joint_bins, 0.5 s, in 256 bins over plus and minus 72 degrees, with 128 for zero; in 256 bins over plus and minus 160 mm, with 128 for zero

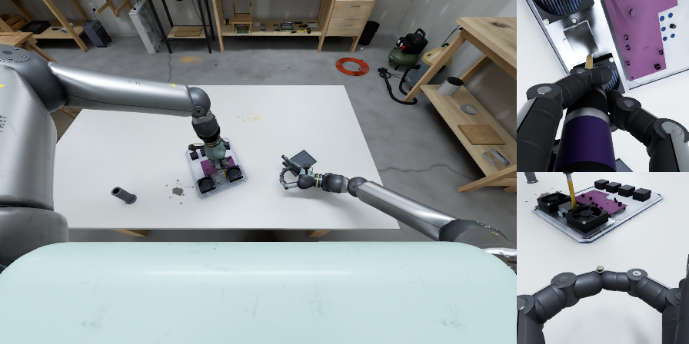R joints 21 50 -60 88 -17 30 120, 490 -99 77, 31 92 -25, 95 -32 1, 0, tips 0 -9 129, 23 84 143, 0 5 131, -23 79 145. L joints 97 30 -121 101 -59 -2 -20, 523 153 135, 7 -3 -100, 100 0 7, 24, tips 0 8 144, 23 -2 147, 0 -33 146, -23 10 140. Torso joints 800. Base. Head 0 60. Camera 121 -2 749, 50 0 -87, 0 -100 0

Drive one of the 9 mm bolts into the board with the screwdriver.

125 114 130 110 134 149 125 1 128 128 128 128 128 128 128 128 128 128 128 128 128 128 128 128 128 128 128 19 128 128 128 128 128 128 128 128 128 128 128 128 128 128 128 128 128 128
